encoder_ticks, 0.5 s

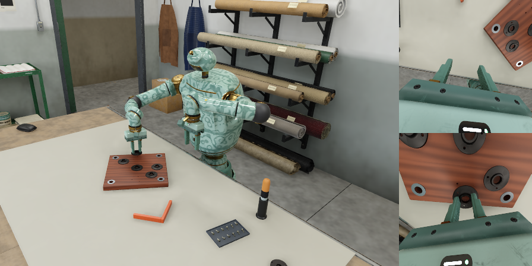R joints 81 24 -73 95 113 -122 32, 519 -93 68, 0 0 -100, 97 -23 0, 27. L joints 131 62 -104 120 143 -113 94, 438 282 233, 0 0 -100, 0 -100 0, 60. Torso joints 229. Base. Camera 1249 1229 863, -61 -67 -42, -75 66 4
2969,2323,1214,3124,3329,658,2409,27,3535,2756,861,3410,3678,757,3114,60,229,0,0,2048

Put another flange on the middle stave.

2970,2297,1218,3100,3321,656,2369,1,3534,2757,861,3410,3678,758,3114,60,229,0,0,2048
